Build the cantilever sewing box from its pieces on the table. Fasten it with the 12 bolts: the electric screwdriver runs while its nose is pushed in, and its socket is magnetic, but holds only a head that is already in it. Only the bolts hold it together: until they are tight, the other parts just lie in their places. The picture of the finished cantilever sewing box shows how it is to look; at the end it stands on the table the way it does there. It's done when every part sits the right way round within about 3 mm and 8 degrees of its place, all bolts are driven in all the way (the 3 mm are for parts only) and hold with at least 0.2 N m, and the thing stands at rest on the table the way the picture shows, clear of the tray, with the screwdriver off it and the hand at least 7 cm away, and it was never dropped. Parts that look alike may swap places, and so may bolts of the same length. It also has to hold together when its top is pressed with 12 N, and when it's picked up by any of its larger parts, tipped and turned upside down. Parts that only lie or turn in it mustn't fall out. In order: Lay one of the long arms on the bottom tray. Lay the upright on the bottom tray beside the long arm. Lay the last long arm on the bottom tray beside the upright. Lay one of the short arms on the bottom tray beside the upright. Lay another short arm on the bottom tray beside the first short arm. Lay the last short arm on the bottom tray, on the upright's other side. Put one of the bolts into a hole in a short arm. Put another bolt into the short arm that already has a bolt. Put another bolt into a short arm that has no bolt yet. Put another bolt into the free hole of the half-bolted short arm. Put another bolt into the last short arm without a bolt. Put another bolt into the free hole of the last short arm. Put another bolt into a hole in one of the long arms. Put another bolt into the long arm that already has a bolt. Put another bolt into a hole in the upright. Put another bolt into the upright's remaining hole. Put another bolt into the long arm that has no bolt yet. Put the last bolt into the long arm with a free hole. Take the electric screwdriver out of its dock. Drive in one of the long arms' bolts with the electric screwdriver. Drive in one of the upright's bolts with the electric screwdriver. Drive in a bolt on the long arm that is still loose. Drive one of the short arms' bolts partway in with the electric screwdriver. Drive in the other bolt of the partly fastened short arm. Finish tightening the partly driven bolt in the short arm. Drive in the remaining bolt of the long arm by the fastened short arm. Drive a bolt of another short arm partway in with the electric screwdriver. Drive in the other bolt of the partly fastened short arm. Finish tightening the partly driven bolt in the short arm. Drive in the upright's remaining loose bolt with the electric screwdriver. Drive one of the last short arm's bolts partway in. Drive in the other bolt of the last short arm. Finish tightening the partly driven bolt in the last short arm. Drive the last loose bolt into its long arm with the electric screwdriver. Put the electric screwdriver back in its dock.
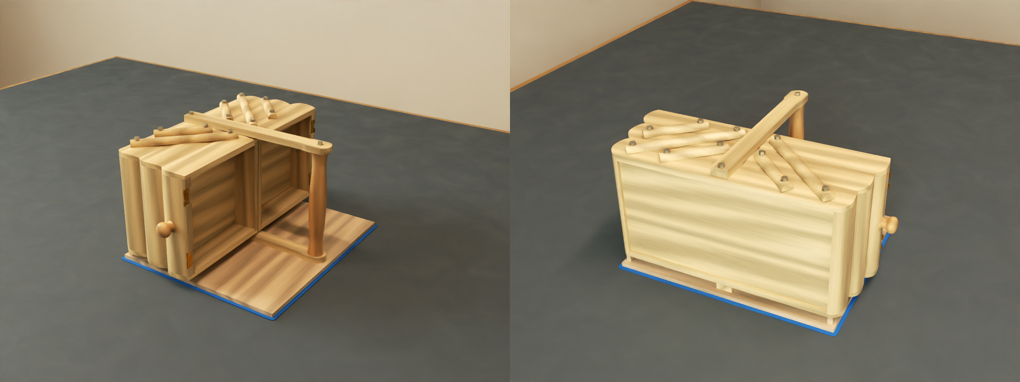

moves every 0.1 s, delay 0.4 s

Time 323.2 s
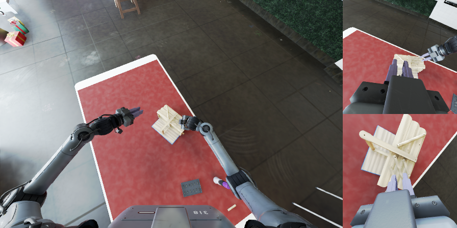C569 R519709316472587540517464592018e577648224 L454658319560552560571500430017e372619213 E500569

R525451504508512525500
R526452502500509523500
R527453500493505521500
R527456500487500517500
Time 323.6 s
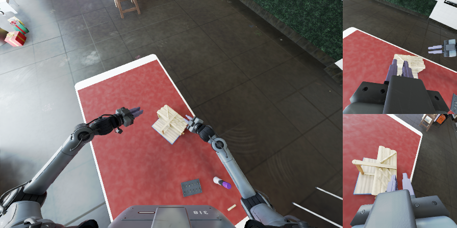C569 R528690318457556570554453570018e589646202 L454658319560552560571500430017e372619213 E500569

R524462500483497513500
R518472500484496507500
R512483499487496503500
R506492498493498501500
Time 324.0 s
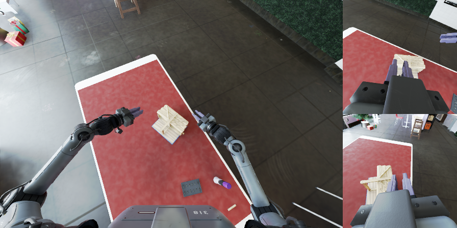C569 R538670318449543574573477564018e595643195 L454658319560552560571500430017e372619213 E500569

hold
R499500500499500500500
hold
hold
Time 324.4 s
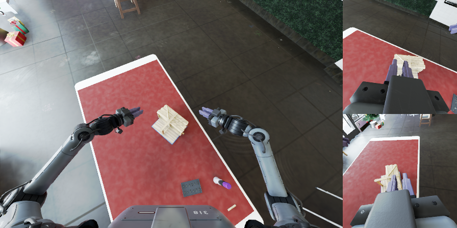C569 R545659318441552561571498570018e608637206 L454658319560552561571500430017e372619213 E500569

R500501499
hold
B499500499
B496497491
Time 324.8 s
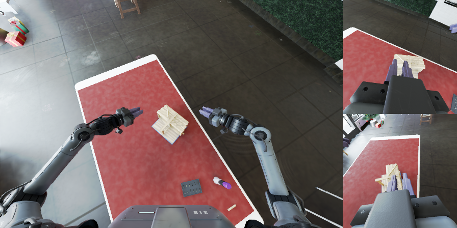C569 R545658318441553561571499570018e609636208 L454658319560552561571500430017e372619213 E500569

B488493476
B480488459
B473485445
B468483437
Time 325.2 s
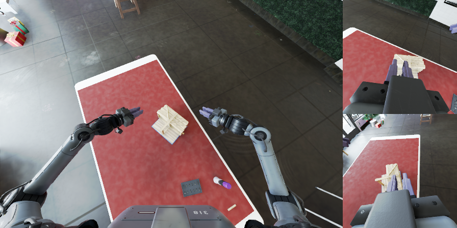C569 R545658317441553561571499570018e609636208 L455658319560552560571500430017e372619213 E500569

B466482434
B468482436
B472485443
B478488455
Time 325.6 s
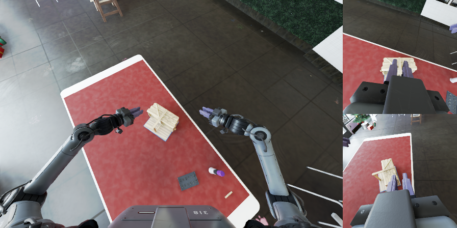C569 R551660314442553562573499569018e611637207 L460659318561552559570500428017e374620213 E500569

B485492470
B493496486
hold
hold
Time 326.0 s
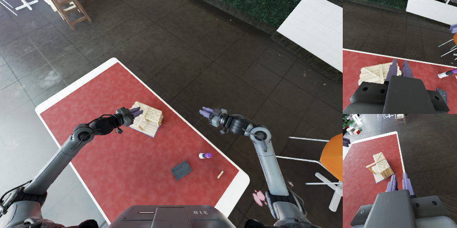C569 R549658315442553561572499570018e610635208 L458657318561552560570500429017e373618212 E500569

hold
hold
hold
hold
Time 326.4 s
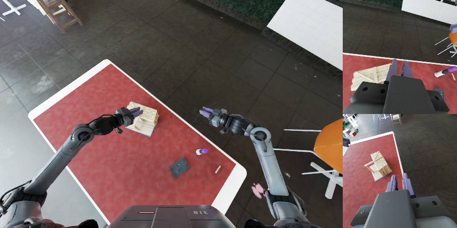C568 R543658320440553560570499571018e609635210 L453657320559552561572500431017e372618213 E500569

hold
hold
hold
hold
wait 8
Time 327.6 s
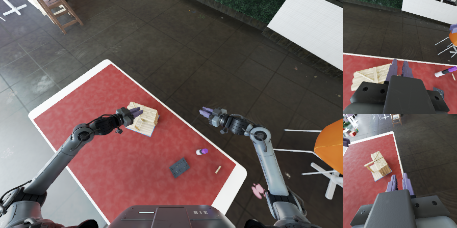C568 R544658319440553560570499571018e609635210 L453657320559552561572500431017e372618213 E500569

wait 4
R500500500500500500540
R504504498501499498540
R508509495501498496540
R515518490502497492537
R522527486503496487500
R529534483503494485500
R533537482504493484500
R533537479503492483500
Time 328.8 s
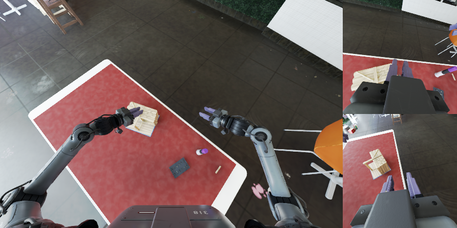C568 R546660318441555559569495573045e610635209 L453657320559552561572500431017e372618213 E500569

R531537475502491482500
R530535473502490482500
R529535471501489483500
R528536469500489483500
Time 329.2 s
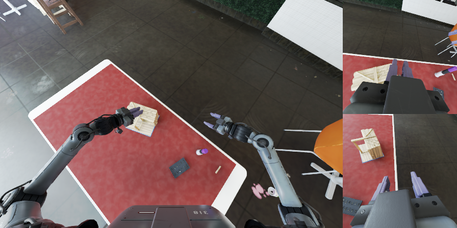C568 R559675311450564558558476578060e615630201 L453657320559552561572500431017e372618213 E500569

R527536468499488483500
R526535465498487484500
R524533464498486484500
R522532462497486484500
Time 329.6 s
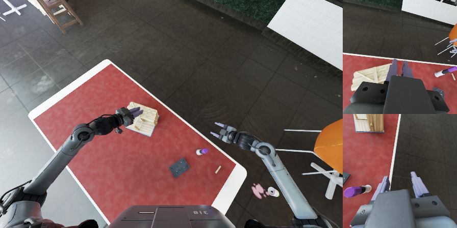C568 R573691299459575552536461585060e621623194 L453657320559552561572500431017e372618213 E500569

R520532460496485485500
R519533460496484486500
R517533459495483486500e502494495
R513532458494483487500
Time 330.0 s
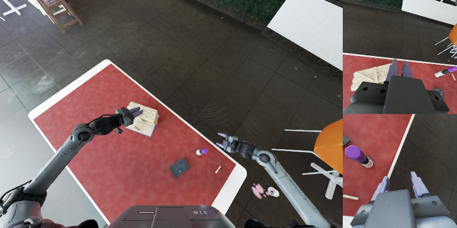C568 R585706283470585543508457590060e626617189 L453657320559552561572500431017e372618213 E500569

R511531457493482487500
R509531457493481488500
R507531458492481489500
R504531458491481490500
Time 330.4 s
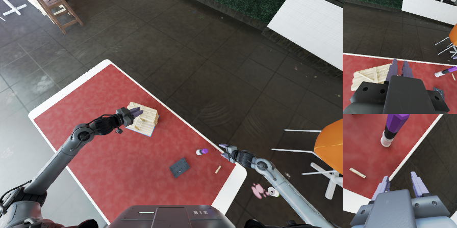C568 R593720266480593531476465591060e628613187 L453657320559552561572500431017e372618213 E500569

R501530458490481491500
R501528463492483492500
R502525470493486494500
R501523480495491497500
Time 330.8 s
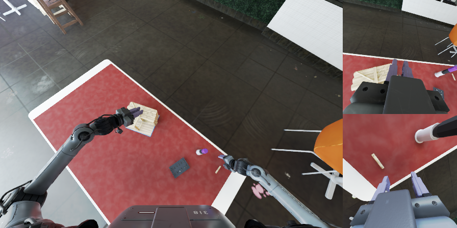C568 R597734247490598515446482582060e628613187 L453657320559553561572500431017e372618213 E500569

R501520492498496498500
R500514497
R500508499
hold
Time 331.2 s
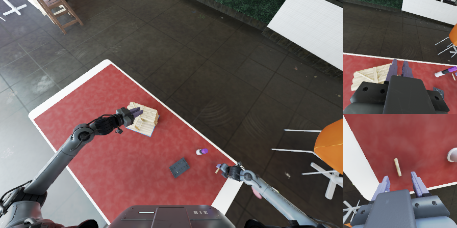C568 R598746232498600502427497568060e625617188 L453657320559553561572500431017e372618213 E500569

hold
hold
hold
hold
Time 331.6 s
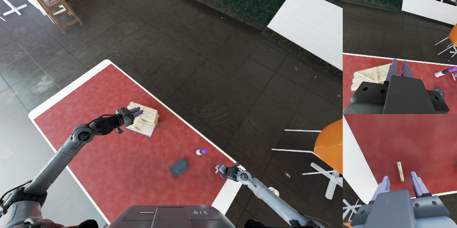C568 R598752231499600501425499566060e622621189 L453657320559552561572500431017e372618213 E500569

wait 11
R500503500500500500494
R499509501
R498515501
R497518501
R498517500
R500511500500499500494
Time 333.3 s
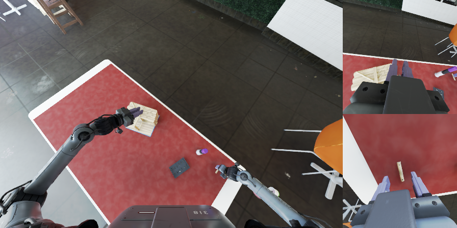C568 R598753231499600501425499567060e621622189 L453657320559552561572500431017e372618213 E500569

R500505500
R500501500500500500494
hold
R500500499500500500494
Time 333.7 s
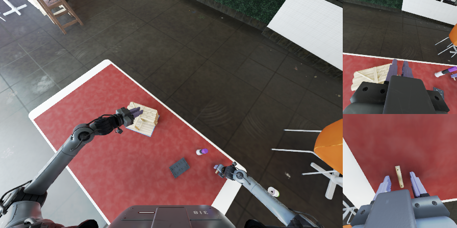C568 R597760232499600501425499566049e617627191 L453657320559553561572500431017e372618213 E500569

hold
R500500500500500500494
hold
R500500500500500500496
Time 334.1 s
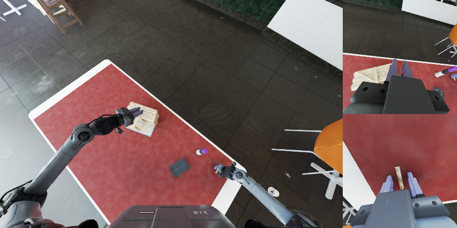C568 R597760232499600501425498566037e616627192 L453657320559552561572500431017e372618213 E500569

hold
hold
R501501501
hold
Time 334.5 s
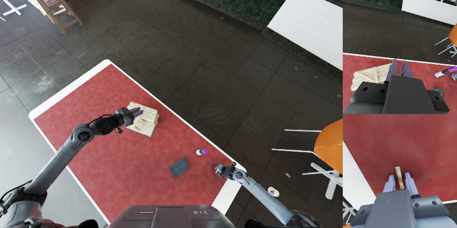C568 R597760232499600501425498566026e616627192 L453657320559552561572500431017e372618213 E500569

R501501502
R500502501
hold
R500500500
hold
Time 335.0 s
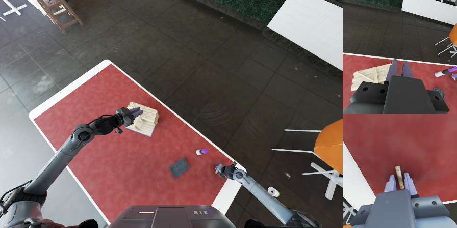C568 R597761232499600501425498566026e616628192 L453657320559552561572500431017e372618213 E500569

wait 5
R499500500500500500494
hold
hold
hold
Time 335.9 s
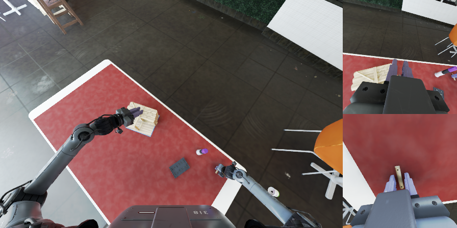C568 R597761232499600501425498566026e616628192 L453657320559552561572500431017e372618213 E500569

hold
R500500500500500500494
hold
R500500500500500500495
hold
R500500500500500500497
